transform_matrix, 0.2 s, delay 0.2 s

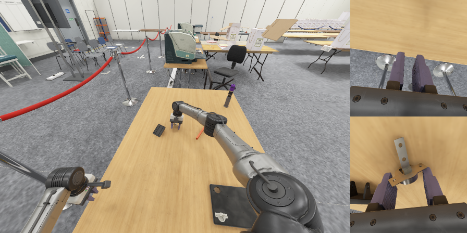R 509 -622 786, -4 32 -95, -95 -31 -7, 44. L 596 -29 857, 0 1 -100, -40 92 1, 16. Base. Head -60 41. Camera 201 -73 1447, 37 -65 -66, -87 -49 0
right matrix: 0.313 -0.949 -0.037 0.509 -0.897 -0.308 0.316 -0.622 -0.311 -0.066 -0.948 0.786; gripper: 0.044
left matrix: -0.915 -0.403 -0.003 0.596 -0.403 0.915 0.005 -0.029 0.000 0.006 -1.000 0.857; gripper: 0.016
base: 0.000 0.000 0.000
head: -1.055 0.721

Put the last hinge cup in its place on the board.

right matrix: 0.312 -0.949 -0.037 0.509 -0.898 -0.308 0.316 -0.622 -0.311 -0.065 -0.948 0.786; gripper: 0.006
left matrix: -0.916 -0.402 -0.003 0.596 -0.402 0.916 0.006 -0.029 0.000 0.006 -1.000 0.857
head: -1.054 0.721
